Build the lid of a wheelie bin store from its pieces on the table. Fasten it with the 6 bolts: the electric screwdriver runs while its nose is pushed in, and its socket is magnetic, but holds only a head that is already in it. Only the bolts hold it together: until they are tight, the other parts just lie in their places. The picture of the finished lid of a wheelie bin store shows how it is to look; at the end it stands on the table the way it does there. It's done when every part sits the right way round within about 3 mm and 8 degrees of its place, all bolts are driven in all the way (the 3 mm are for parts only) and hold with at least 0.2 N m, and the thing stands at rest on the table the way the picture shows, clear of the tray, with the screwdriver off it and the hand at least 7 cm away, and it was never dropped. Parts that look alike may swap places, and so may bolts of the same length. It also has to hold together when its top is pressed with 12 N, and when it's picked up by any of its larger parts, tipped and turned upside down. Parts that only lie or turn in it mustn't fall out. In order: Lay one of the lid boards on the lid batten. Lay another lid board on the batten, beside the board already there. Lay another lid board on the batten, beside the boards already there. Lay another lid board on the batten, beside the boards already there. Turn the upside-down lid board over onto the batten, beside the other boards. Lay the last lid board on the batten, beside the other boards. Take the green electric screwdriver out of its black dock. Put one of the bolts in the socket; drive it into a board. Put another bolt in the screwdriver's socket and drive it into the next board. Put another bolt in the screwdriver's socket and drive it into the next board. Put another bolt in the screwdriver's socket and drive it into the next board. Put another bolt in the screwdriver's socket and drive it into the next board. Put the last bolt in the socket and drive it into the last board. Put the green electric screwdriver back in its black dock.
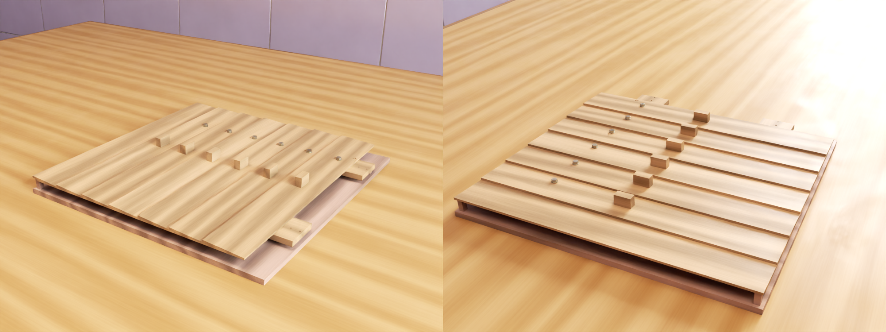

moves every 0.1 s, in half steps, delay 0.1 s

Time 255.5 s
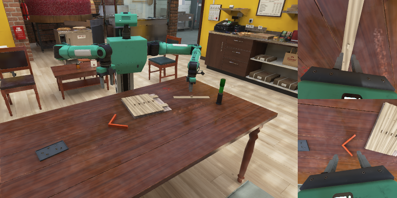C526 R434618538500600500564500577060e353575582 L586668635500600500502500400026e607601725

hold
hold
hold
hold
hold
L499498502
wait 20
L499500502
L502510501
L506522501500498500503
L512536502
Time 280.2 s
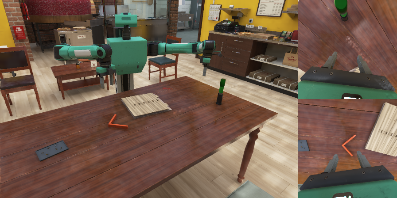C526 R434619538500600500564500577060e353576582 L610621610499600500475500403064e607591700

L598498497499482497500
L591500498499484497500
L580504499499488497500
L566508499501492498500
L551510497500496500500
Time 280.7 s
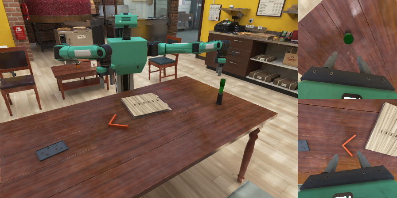C526 R434618538500600500564500577060e353576582 L634622610499600500489500401064e606590695

L537510499498496499500
L521508500499498497500
L512504499
hold
hold
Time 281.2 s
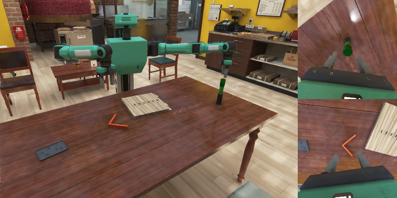C526 R434618538500600500564500577060e353576582 L642625610500600500491500400064e605591693

hold
hold
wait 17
L497498501500500500503
L497502501
L497510501500500500494
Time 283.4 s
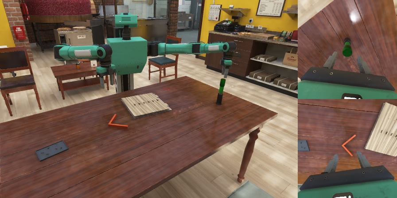C526 R434618538500600500564500577060e353576582 L642625609500600500491500400067e605591693

L497524501
L497538501500500500497e502510501
Re506500497 L499550502
L498560504e502518505
Re506510497 L498566504
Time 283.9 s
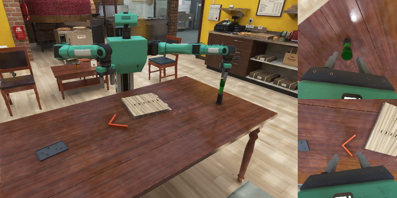C526 R434619538500600500564500577060e353576582 L642634609500600500491500400060e606595695

L496556503e501514503
L497552505
L499534502
L497524501
L498510499
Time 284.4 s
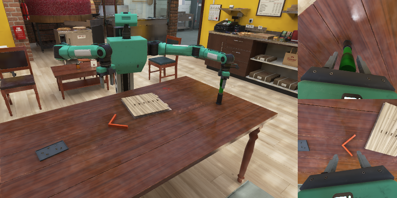C526 R434618538500600500564500577060e352576582 L642648610500600500491500400060e606598696

hold
hold
L496496503498500499460
L496498503498500499460
L499498502500500500460
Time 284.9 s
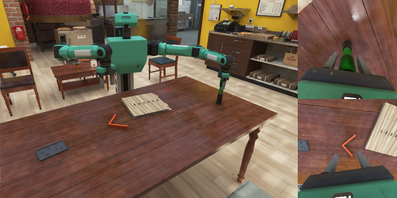C526 R434618538500600500564500577060e352576582 L641649610500600500491500400050e606599697

L497498501500500500461
hold
hold
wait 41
L497494501
L497484501
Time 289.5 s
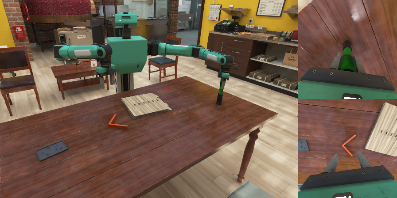C526 R434618538500600500564500577060e352576582 L641649609500600500491500400037e606599696

L497474501
L497474501500496500500
L496480503500492500500
L496476503
L498464504
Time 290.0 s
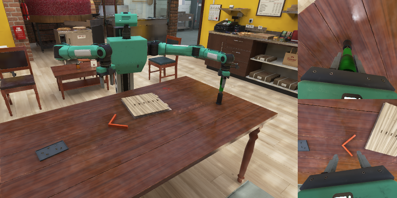C526 R434618538500600500564500577060e352576582 L641645610500600500495500400037e606597696

L497440501
L497422501
L496410500
L490414502
L476434499e497474489
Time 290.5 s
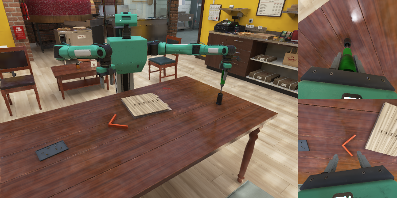C526 R434618538500600500564500577060e352576582 L641627610500600500495500400037e606592694

Re506502497 L457458496500502500500
L437478496500506500500e500494504
L420490497500510500500
L406488494500514500500
L396496495500518500500
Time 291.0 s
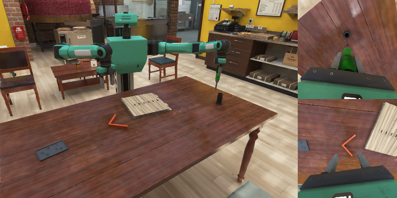C526 R434618538500600500564500577060e352575582 L625621608500600500488500401037e606590696

L391496492500520500500
L389498492499522502500e497500489
L388500493501526503500
L387498495502528501500
L385498491500528500500
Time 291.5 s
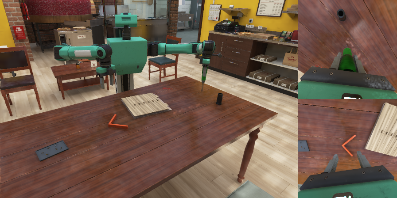C526 R434618538500600500564500577060e353577582 L597622605500600500468500405037e606591694

L383502491500530500500
L383502491499532502500e488496458
L386498490499532502500
L389500492499532502500
L395506494500532500500
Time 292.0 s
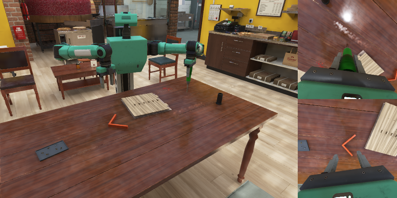C526 R434619538500600500564500577060e352576582 L568623601500600500443500418037e603591685

L395504494500532500500
L394500496500532500500e474494441
L389496496502534501500
L387496495500534500500
L390500494500534500500
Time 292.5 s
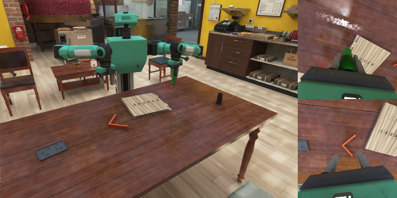C526 R434618538500600500564500577060e352575582 L540624599500600500421500438037e596591669

L390502494499534502500e457496432
L389502496499534502500
L391502497500534500500
L390500494500534500500
L391502492500532500500
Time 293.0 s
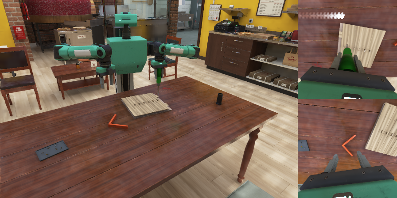C526 R434618538500600500564500577060e352576582 L511625596500600500406500465037e584590651

L391502492499532502500
L390502494499530502500e426496434
L392500495499528502500
L394500496500528500500
L393502493500528500500
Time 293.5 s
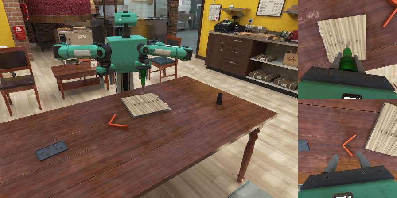C526 R434619538500600500564500577060e352575582 L483627593500600500400500492037e565589633

L391500492500526500500
L393500493499522502500e410494457
L401502495499520502500
L413500497499516502500
L426496499497514501500
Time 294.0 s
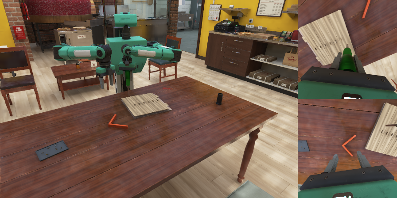C526 R434619538500600500564500577060e353576582 L456628590500600501401500511037e542588622

L439496500497510501500
L453496500500508500500
L469496499
L482498500500502500500
L493496501
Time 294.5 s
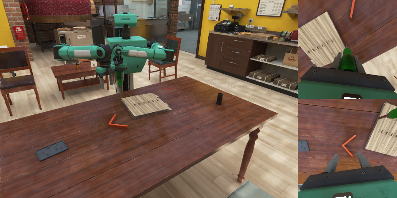C526 R434619538500600500564500577060e353576582 L444628589500600501402500518037e531588619

hold
hold
hold
hold
B501497503
B504487510
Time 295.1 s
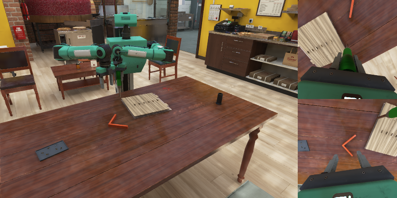C526 R434619537500600500563500577060e353576581 L444628589500600500402500517037e531588619

B508473521
B512459532
B516449541
B519443546
B520441547
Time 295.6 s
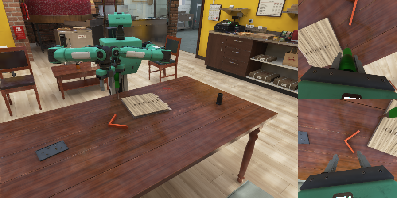C526 R437619523500600500554500584060e351576557 L441628575500600500400500506037e524588615

B518444545
B516450541
B513459533
B509471523
B504485511
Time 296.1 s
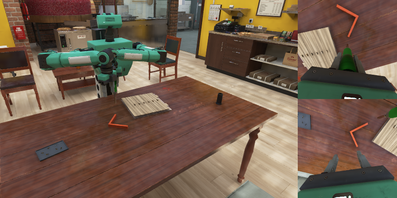C526 R443619508500600500542500591060e354576530 L440628560500600501400500492037e517588611

hold
hold
hold
hold
hold
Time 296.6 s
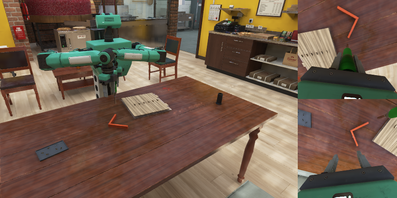C526 R443618508500600500542500591060e353576529 L440628560500600500400500492037e516588611

hold
hold
hold
hold
hold
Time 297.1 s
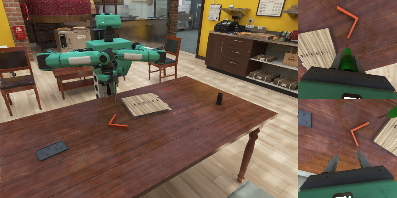C526 R443619507500600500542500591060e353576529 L440628560500600501400500492037e516588611

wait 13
R497500501
R492504498
R479510493
R464516486500502500496
R447522477
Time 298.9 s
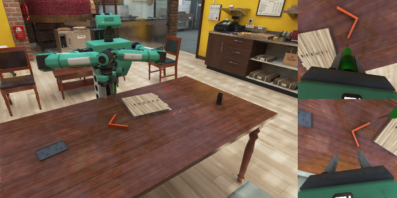C526 R440620506500600500542500591060e349578529 L440628560500600500400500492037e516588611

R435526468500502500490
R425526463
R419522457500502500487
R414520457500504500500
R414518457499504502487e450512517
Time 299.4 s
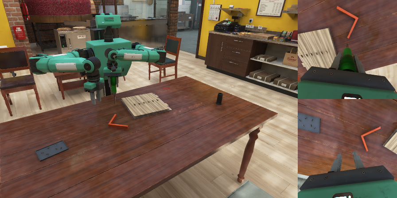C526 R422627495500600501544499590033e335583532 L440628560500600500400500492037e516588611

R414518457499504502500
R415516455498504499493
R414520457498504499500
R416522458499504502500
R418528459499504502500
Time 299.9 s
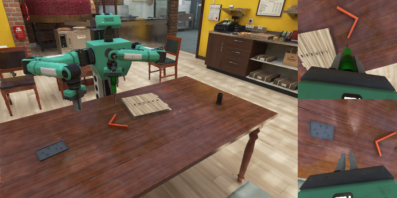C526 R400633483501600500547500588013e323587537 L440628560500600500400500492037e516588611

R421534461500504500500
R427544462500504500500e478512511
R433554465500504500503
R439566470499504502500
R446574474
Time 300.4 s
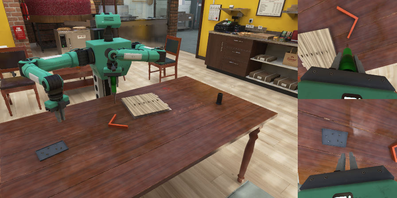C526 R380645472500600501550499587016e316591540 L440628560500600500400500492037e517587611

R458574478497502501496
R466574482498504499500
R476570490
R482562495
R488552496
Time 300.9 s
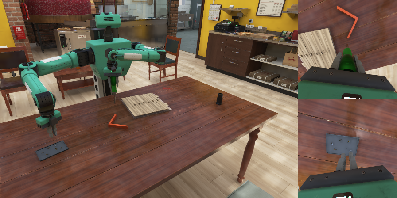C526 R371665466500600500552500585012e315597540 L440628560500600500400500492037e517587611

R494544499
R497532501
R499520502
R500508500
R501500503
